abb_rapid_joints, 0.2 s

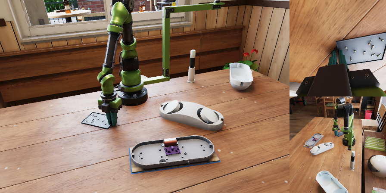R joints 7 17 -30 143 13 28 -23, 202 -148 15, -1 0 -100, -63 -78 1, 10. Camera 967 -203 556, -84 24 -49, 30 95 -5
MoveAbsJ [7.3,17.1,-30.3,142.5,13.0,27.9,-23.4], vmax, fine, tool0;
g_MoveTo 10.2;

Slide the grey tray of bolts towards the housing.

MoveAbsJ [2.7,17.8,-28.8,141.0,13.9,28.6,-18.5], vmax, fine, tool0;
g_MoveTo 9.7;
